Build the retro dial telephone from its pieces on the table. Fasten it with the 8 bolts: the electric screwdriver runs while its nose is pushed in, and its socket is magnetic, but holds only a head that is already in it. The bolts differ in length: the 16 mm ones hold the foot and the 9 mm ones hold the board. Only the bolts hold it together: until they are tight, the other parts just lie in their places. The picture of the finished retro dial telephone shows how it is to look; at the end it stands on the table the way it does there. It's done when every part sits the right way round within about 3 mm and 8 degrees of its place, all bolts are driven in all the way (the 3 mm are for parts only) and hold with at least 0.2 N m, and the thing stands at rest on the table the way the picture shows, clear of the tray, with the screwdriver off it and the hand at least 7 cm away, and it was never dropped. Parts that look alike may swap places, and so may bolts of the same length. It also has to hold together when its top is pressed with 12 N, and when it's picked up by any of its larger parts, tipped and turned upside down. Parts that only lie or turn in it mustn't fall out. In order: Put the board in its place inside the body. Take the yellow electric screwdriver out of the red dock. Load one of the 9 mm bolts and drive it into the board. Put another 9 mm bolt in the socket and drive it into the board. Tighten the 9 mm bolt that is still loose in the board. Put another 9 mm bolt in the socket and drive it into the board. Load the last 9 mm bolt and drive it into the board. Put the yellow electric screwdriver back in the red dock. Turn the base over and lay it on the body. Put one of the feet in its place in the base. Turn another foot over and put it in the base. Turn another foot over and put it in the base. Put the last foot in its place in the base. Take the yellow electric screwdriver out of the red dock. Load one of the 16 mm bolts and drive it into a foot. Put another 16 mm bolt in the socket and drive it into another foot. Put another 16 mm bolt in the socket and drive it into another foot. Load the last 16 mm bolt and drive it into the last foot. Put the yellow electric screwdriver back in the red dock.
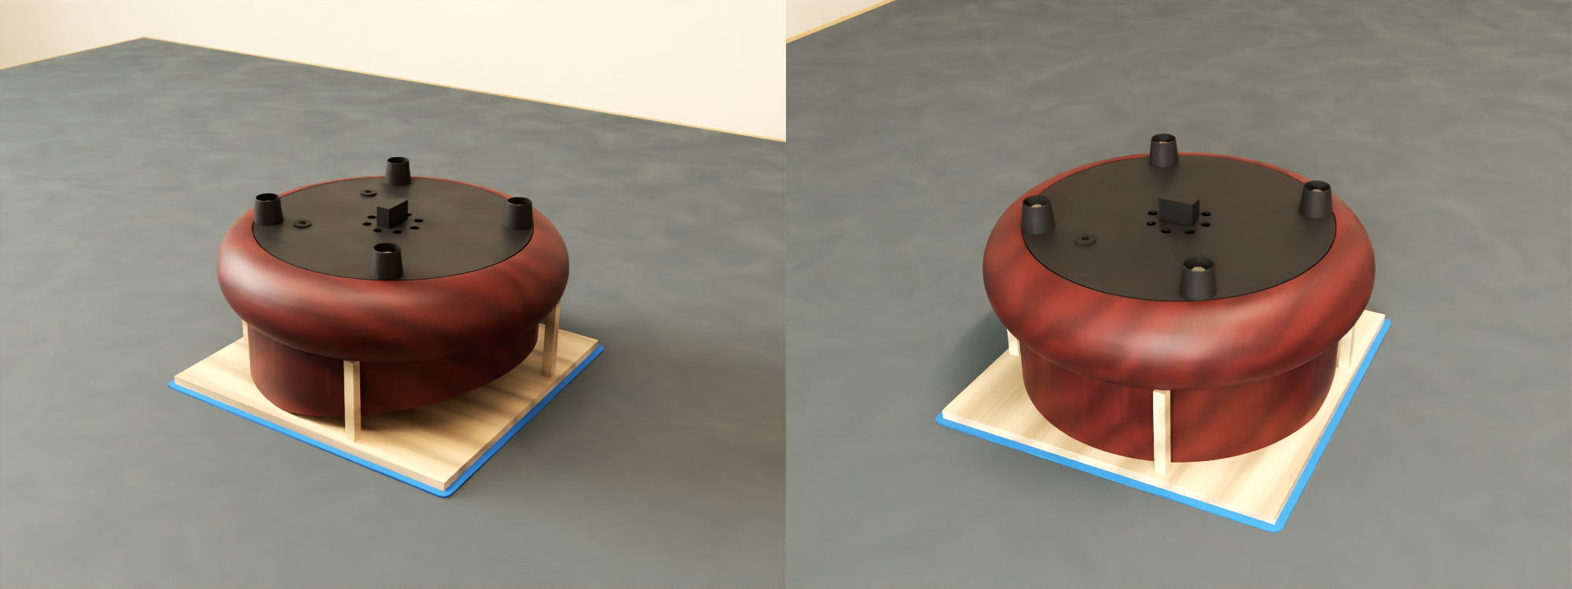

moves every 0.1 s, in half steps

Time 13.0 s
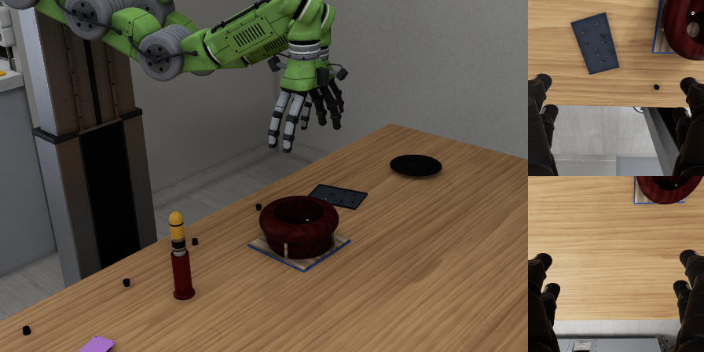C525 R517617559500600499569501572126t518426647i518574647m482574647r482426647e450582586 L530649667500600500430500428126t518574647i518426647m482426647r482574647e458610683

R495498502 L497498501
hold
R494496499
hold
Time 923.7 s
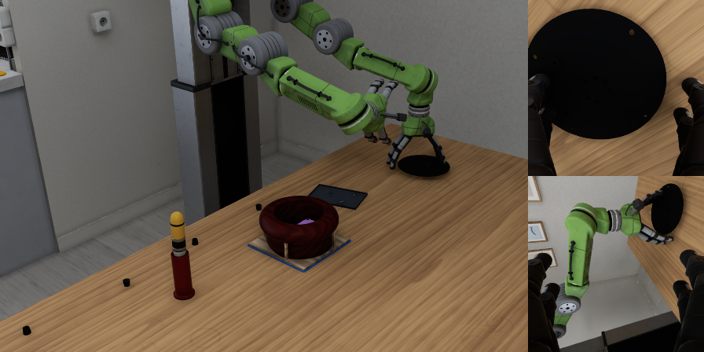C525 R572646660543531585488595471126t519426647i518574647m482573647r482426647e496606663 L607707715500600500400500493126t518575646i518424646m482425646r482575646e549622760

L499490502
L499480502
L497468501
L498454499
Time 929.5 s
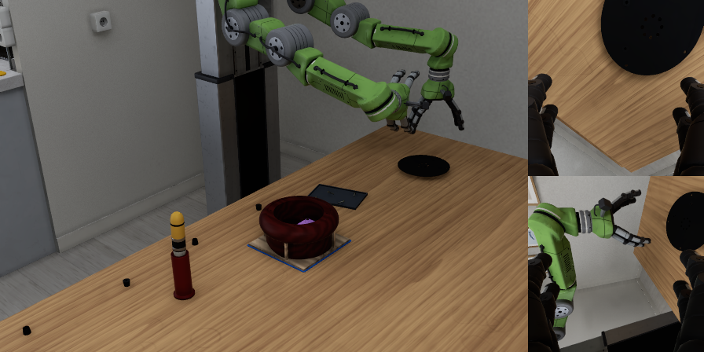C525 R589646678543531585488595471126t519427647i518574647m482573647r482426647e513606681 L624686732500600500400500493126t518574647i518426647m482426647r482574646e564614780

R502504505491496490500t500506500i500494500m500494500r500506500e499520506 L497502503496508500500t500494500i500506500m500506500r500493500
R505512509481492478500t500510500i500490500m500490500r500510500 L495504506491516500500t500490500i500510500m500510500r500489500e494508508
R509520510470488469500t500510500i500489500m500489500r500511500 L494506508487526501500t500490500i500511500m500511500r500488500
R512524512461484459500t500509500i500489500m500489500r500511500 L494508508483536499500t500491500i500511500m500511500r500487500
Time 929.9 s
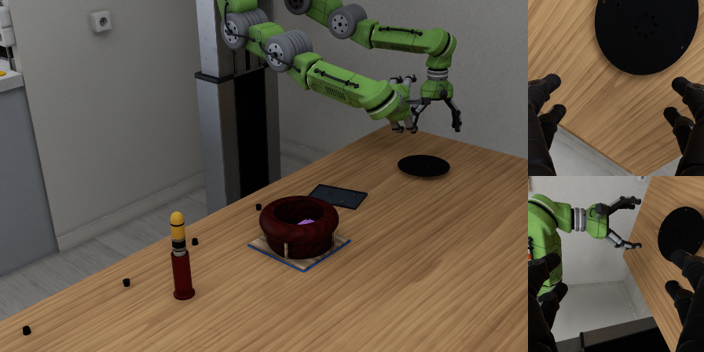C525 R591649679543537582504590457109t519437647i518563647m482562647r482437647e513611683 L624687733500600494400500505110t518563647i518437647m482437647r482562646e562616783

R514534517454478451500t500506500i500489500m500489500r500511500 L491516509478542499500t500493500i500511500m500511500r500488500
R517536516447474448500t500505500i500489500m500489500r500511500 L492518508475546498500t500495500i500511500m500511500r500487500
R517538516445470447500t500505500i500489500m500489500r500511500 L492518508472548494500t500494500i500511500m500511500r500487500
R516540518444468449500t500507499i500489496m500489496r500511497 L492516508472548490500t500493500i500511500m500511500r500488500
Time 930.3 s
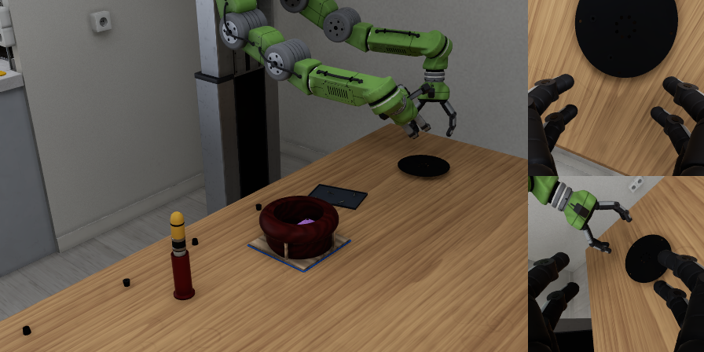C525 R594657682544548576540565435091t519444647i518551647m482551647r482449647e512618689 L622691734497598479406505534091t518556647i518449647m482449647r482548646e558620788

R518540519443464451500t500508500i500489492m500489492r500511493 L492514508473546488500t500492500i500511500m500511500r500488500
R518540519445462451500t500509500i500488486m500488486r500512487 L491514509474544489500t500491500i500512500m500512500r500488500
R519540517444460453500t500509496i500488487m500488487r500512486 L493514510473544486500t500491500i500512500m500512500r500488500
R519540517443456457500t500509492i500489491m500489491r500510490 L491516509472544483500t500491500i500512500m500512500r500488500
